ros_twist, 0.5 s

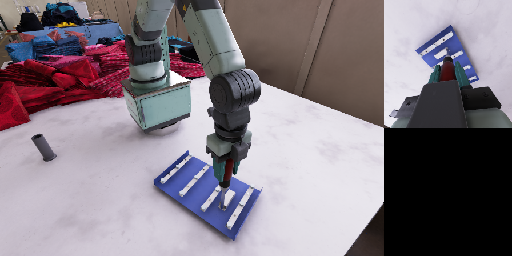R 538 -60 177, 0 0 -100, -5 -100 0, 34. Camera 772 -308 553, -69 44 -58, 56 83 -3

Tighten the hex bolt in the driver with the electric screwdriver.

twist: {linear: {x: 0.000, y: 0.001, z: -0.001}, angular: {x: 0.00, y: 0.00, z: 0.00}}
gripper: {position: 0.025}
